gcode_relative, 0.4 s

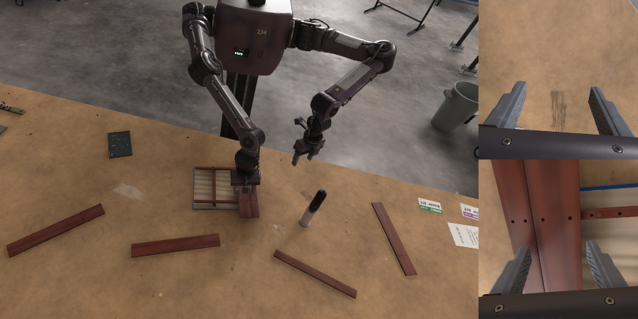R 574 40 50, -3 9 -100, 10 -99 -10, 60. L 458 263 140, 1 0 -100, -50 87 0, 68. Base. Camera 1231 -79 1038, -63 7 -77, -4 99 12

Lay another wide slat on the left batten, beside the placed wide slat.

T1 G91 G1 X-9.0 Y-3.6 Z26.2 A-1.4 B0.9 C-17.6 S60.0
